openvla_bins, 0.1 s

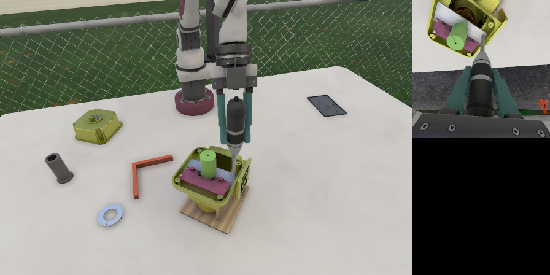R 58 -1 465, 6 96 27, 100 -6 -2, 36. Camera 561, -4 -76 -65

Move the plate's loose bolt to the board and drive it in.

128 128 128 127 117 119 0
